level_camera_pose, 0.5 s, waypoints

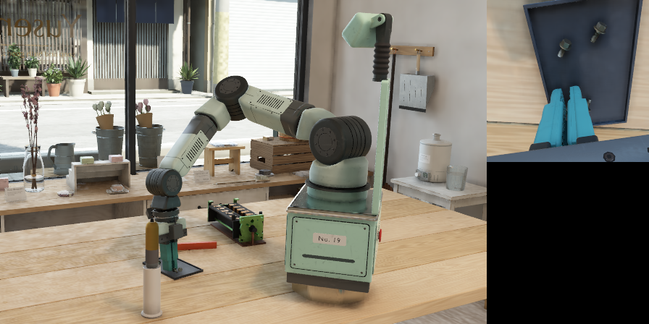R -176 603 1582, 9 99 -8, 69 0 72, 8. Camera 623, 1 20 98, 100 -3 0
R456651645509599492569500572008

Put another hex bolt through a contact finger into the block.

R457632668505599489591500542006
